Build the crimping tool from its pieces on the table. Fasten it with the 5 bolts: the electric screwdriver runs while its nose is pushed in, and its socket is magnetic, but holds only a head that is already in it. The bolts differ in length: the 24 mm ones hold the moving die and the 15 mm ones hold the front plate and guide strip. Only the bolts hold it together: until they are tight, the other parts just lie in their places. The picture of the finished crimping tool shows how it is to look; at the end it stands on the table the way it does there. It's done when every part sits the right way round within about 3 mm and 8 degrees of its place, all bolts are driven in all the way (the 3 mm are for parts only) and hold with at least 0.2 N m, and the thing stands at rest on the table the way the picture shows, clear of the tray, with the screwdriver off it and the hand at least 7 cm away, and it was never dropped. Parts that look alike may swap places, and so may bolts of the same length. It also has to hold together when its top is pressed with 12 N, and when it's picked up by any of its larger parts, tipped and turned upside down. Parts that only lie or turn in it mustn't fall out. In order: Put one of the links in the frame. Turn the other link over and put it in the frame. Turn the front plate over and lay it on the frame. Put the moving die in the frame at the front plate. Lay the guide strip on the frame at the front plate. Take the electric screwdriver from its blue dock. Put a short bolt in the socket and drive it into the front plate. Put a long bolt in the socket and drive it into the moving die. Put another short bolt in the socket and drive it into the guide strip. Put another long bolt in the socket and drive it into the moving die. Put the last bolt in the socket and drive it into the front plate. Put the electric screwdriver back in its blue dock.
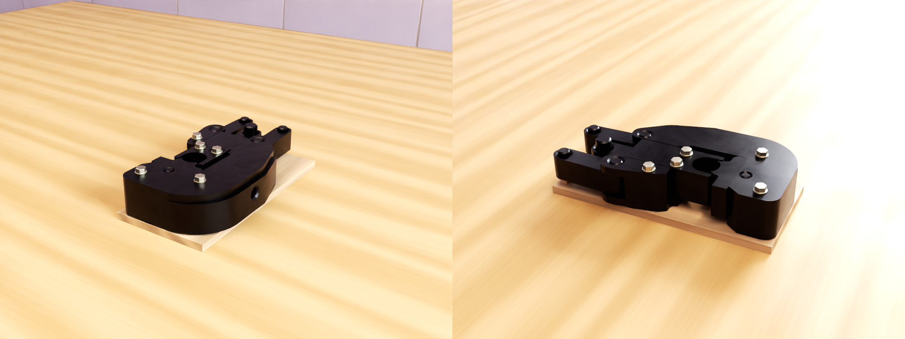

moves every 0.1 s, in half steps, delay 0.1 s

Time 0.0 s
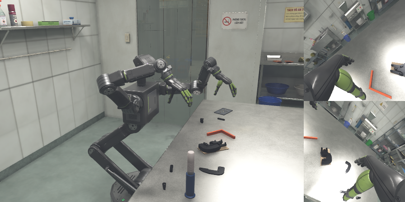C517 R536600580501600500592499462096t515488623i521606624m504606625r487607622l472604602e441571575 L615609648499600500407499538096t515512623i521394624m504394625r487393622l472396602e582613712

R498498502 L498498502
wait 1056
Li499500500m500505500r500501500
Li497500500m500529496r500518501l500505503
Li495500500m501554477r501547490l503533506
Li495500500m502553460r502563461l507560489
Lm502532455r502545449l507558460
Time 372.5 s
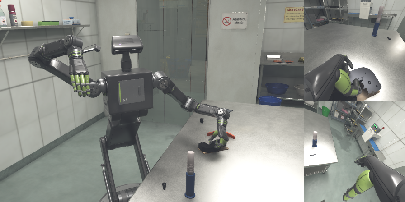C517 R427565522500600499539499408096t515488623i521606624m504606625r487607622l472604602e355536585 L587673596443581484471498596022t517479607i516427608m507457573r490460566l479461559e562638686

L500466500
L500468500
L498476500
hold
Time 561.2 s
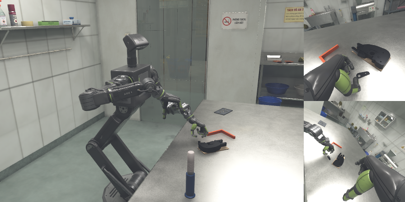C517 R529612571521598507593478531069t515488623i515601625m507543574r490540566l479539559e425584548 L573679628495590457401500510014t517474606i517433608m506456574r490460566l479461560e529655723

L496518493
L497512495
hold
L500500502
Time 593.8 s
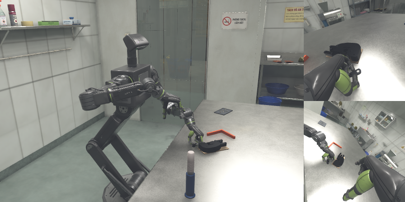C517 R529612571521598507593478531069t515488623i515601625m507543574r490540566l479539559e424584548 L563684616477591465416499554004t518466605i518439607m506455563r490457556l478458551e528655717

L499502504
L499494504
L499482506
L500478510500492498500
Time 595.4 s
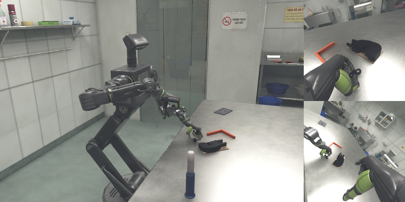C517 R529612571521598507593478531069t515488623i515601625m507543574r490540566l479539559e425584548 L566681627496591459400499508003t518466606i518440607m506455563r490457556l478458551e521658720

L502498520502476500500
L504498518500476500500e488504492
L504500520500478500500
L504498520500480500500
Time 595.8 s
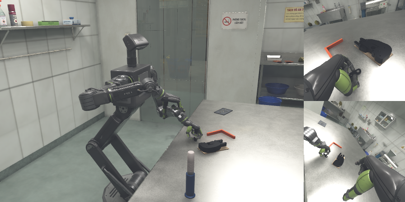C517 R529612571521598507593478531069t515488623i515601625m507543574r490540566l479539559e425584548 L567681630502591459400499493003t518466606i518440607m506455563r490457556l478458551e518659719

L502498518500480500500t500493497
L501504512500486500500
L497512507500492500500
L499510504
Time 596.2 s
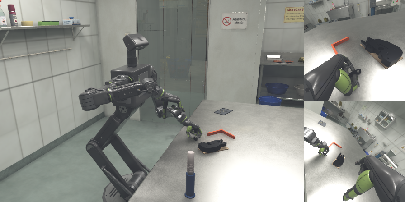C517 R529612571521598507593478531069t515488623i515601625m507543574r490540566l479539559e425584548 L568682633507591460402499481003t518466606i518440607m506455563r490457556l478458551e516660718

hold
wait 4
L500500502
L500502502500498500500
L500502502
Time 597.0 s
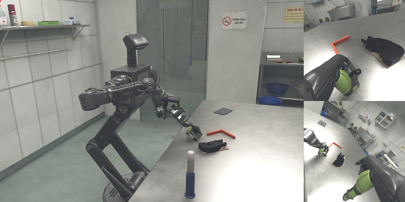C517 R529612571521598507593478531069t515488623i515601625m507543574r490540566l479539559e425584548 L568683634508591460402499480003t518466606i518440607m506455563r490457556l478458551e515660718

L500502500
L500502500
L500502502
L500504502500500498500
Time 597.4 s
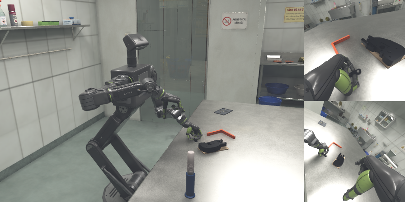C517 R529612571521598507593478531069t515488623i515601625m507543574r490540566l479539559e425584548 L568684633508591460402499479003t518466606i518440607m506455563r490457556l478458551e515660718

L500504502
L500498502500500500500
hold
Li502508496
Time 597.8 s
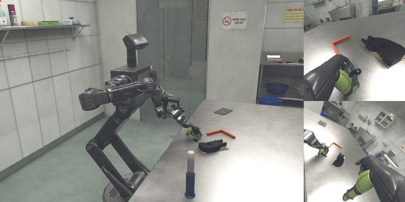C517 R529612571521598507593478531069t515488623i515601625m507543574r490540566l479539559e425584548 L568684633509591460402500479003t518466606i518440607m506455563r490457556l478458551e515660718

hold
hold
hold
hold
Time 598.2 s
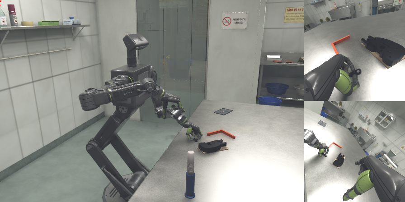C517 R529612571521598507593478531069t515488623i515601625m507543574r490540566l479539559e425584548 L568684633509591460402500479003t518466606i519440608m506455563r490457556l478458551e515660718

Lt500494498i500506497
Lt500498499i500502499
Lt500501500i500499500
Lt500503500i500497500
Lt500505500i500495500
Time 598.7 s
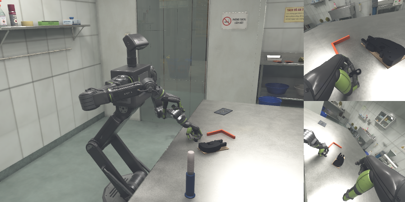C517 R529612571521598507593478531069t515488623i515601625m507543574r490540566l479539559e425584548 L568684633509591460402500479005t518467606i519439608m506455563r490457556l478458551e515660718

hold
Lt500503500i500497500m500501505r500501502l500500502
Li499498500m500502507r500502506l501502505
Lt500501500i499499500m500501508r500502504l500501503
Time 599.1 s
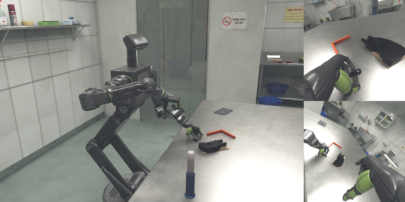C517 R529612571521598507593478531069t515488623i515601625m507543574r490540566l479539559e425584548 L568684633509591460402500479011t518471606i518434608m506456567r490458558l478459553e515660718

Lm500500506r500502506l501502505
Lm500500504r500501505l500501504
L499492504m500500503
L497484507
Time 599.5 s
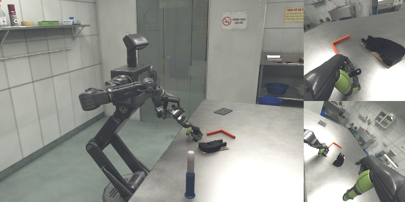C517 R529612571521598507593478531069t515488623i515601625m507543574r490540566l479539559e425584548 L568684633509591460402500479011t518472606i518434608m506457573r490460564l479461558e515660718

L499474513r500500501l500500501
L499468515
L499470515
L499474513
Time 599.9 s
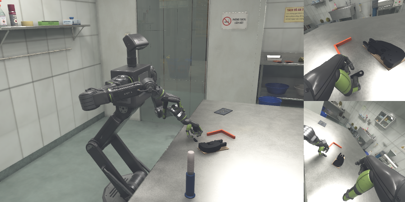C517 R529612571521598507593478531069t515488623i515601625m507543574r490540566l479539559e425584548 L568678636509591460402500479011t518472606i518434608m506457574r490460566l478461559e515660719

L500484508
L499492504
hold
hold
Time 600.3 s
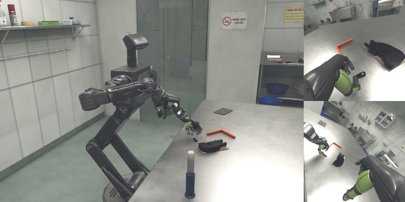C517 R529612571521598507593478531069t515488623i515601625m507543574r490540566l479539559e425584548 L567676637509591460402500479011t518472606i518434608m506457574r490460566l478461559e515660719

hold
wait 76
R504506509500500502500t500515501i500489500 L501488504
R515520521503500503500t500516500 L504470507500504500500
R527536537507500505500t500514498 L508452517500512500500e536488516
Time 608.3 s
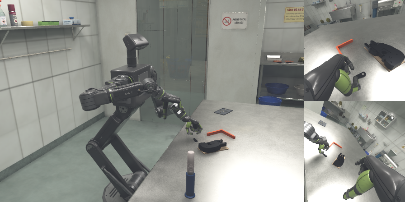C517 R530614573519598508593479531053t515499624i515592626m507543574r490540566l479539559e427584547 L568673637508591460402500480011t518472606i518434608m506457574r490460566l478461559e516660719

R537548547508500508500t500510492i500491488 L513440530500522500500e563478541
R546558557510498510500t500512485i500488482 L516436544502528500500
R551564562510498510500t501510486i501490484 L518438551502534500500e550474559
R551568562512500510500t501511490i501491492 L516442552502536500500
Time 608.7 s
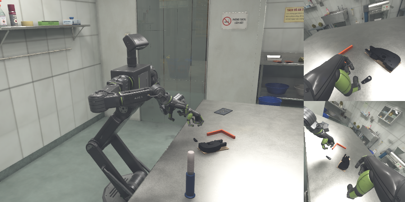C517 R539627585512598516594483530031t516514611i516578609m507543574r490540566l479539559e440586544 L571660646501592460400501500011t518472606i518434608m506457574r490460566l478461559e528655730

R551568562513500511500t501510495i501490498 L517444549502536500500
R551568562511500512500t501508498i501495500 L519446549502536498500
R551566564510500510500t501503499i501495500 L521444549502536498500
R553566564512500510500i500497500 L520444551502536500500
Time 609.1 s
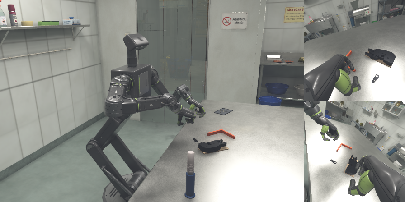C517 R550642599503597525595489529018t517524606i517570608m507543574r490540566l479539559e459593544 L574649656492592463404502526011t518472606i518434608m506457574r490460566l478461559e536648742

R553566564512500510500i500497500e588532517 L518444551502536500500
R553566564512498510500t500502500 L516442554501534496500e531454555
R553562564510498510500t499500500i500498500 L515442560503534493500
R551560562510500510500t500502500i501497499m500500497r500501498l500500498 L514442571506532488500
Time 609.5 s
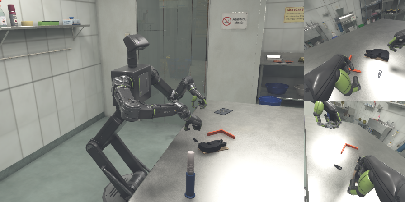C517 R562657613495594534595495530016t517524606i517567608m507543574r490540566l479539559e478600549 L578636668486594468414504551011t518472606i518434608m506457574r490460566l478461559e543638754

R546562559510500510500t500502500r500500497 L509450578507530484500
R538550549510500506500i500501500m499500500r500500501l500500501 L506450583506530480500
R527536537507500505500r500500502 L504452583506528480500
R515520523m500500502r500500502 L504452583505526478500
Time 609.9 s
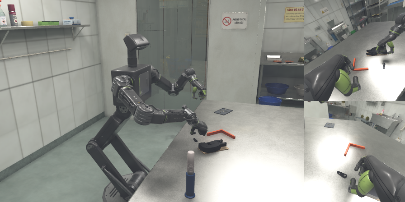C517 R570667623489591540595498530013t517526606i518566607m506543573r490540565l479539559e488607556 L580627683491596474426511567011t518472606i518434608m506457574r490460566l478461559e542631766

R506506509 L504450583507526478500e472462559
R500500500500502500500 L503450579507526478500
L504454573506526480500
L503464561507520484500
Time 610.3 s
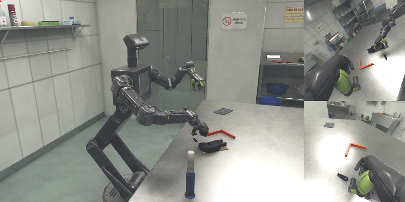C517 R571669625488591540596499529014t517526606i517567608m506543574r490540566l479539560e491609558 L582616703504598480445519581011t518472606i518434608m506457574r490460566l478461559e534621781

L502472547505514487500
L500482529502510491500
hold
hold
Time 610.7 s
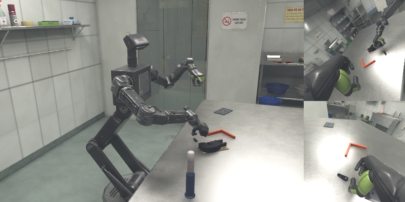C517 R571669625488591540596499529014t517526606i517567608m506543574r490540566l479539560e491609558 L583612710510598481453521586011t518472606i518434608m506457574r490460566l478461559e532619784

L496498499
hold
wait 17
R498500500
R495510505
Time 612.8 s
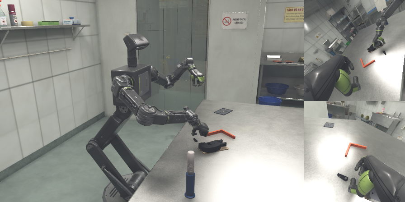C517 R571669625488591540596499529014t517526606i517567608m506543574r490540566l479539560e491609558 L582612710509598481453521586011t518472606i518434608m506457574r490460566l478461559e532619784

R492524510
R489538517
R488546521
R490544519
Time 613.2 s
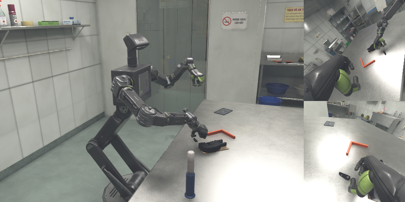C517 R570674627488591540596499529014t517526606i517567608m506543574r490540566l479539560e492611560 L582612710509598481453521586011t518472606i518434608m506457574r490460566l478461559e532619784

R493532514
R494522512
R496518509
R495510503
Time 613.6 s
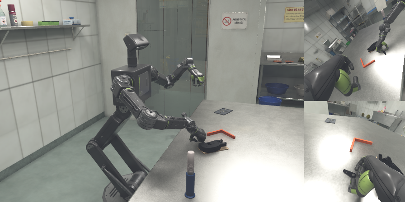C517 R569683631488591540596499530014t517526606i517567608m506543574r490540566l479539560e492616563 L582612710509598481453521586011t518472606i518434608m506457574r490460566l478461559e532619784

R496502499
R498498498
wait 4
R498500498
hold
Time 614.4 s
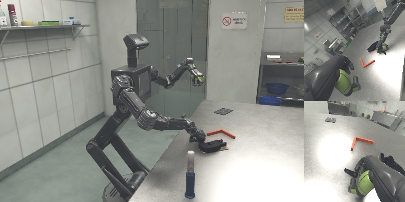C517 R569684632488591540596499529014t517526606i517567608m506543574r490540566l479539560e492617563 L582612710509598481453521586011t518472606i518434608m506457574r490460566l478461559e532619784

R498500500
R498500500
R498502498t500501500i500499500
Rt500505500i500495500
